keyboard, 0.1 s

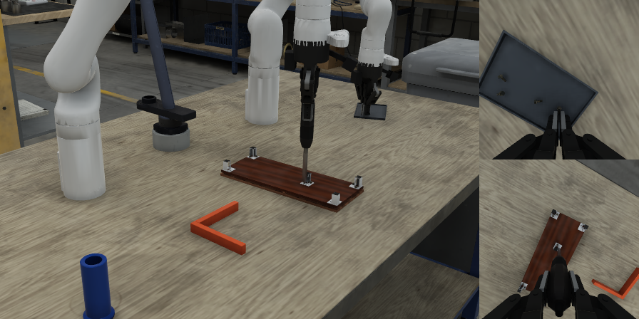R 151 373 1198, 1 100 0, -21 0 -98, 28. L 397 543 1739, -1 100 0, 31 0 -95, 2. Camera 571, 0 38 92, 100 -1 0

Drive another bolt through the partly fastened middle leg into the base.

R> x28 L> r3 x2
